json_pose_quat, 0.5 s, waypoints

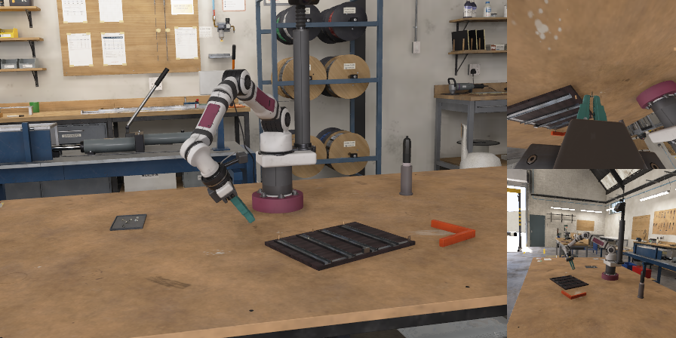R 348 -155 72, -27 56 -78, -95 -6 29, 6. Camera 1698 -378 447, -97 17 -18, 18 98 -3
{"arm": {"position": [0.348, -0.155, 0.072], "rotation": [0.104, -0.655, 0.679, 0.316], "gripper": 0.006}}

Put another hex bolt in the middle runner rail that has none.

{"arm": {"position": [0.375, 0.014, 0.058], "rotation": [0.268, -0.697, 0.516, 0.419], "gripper": 0.000}}
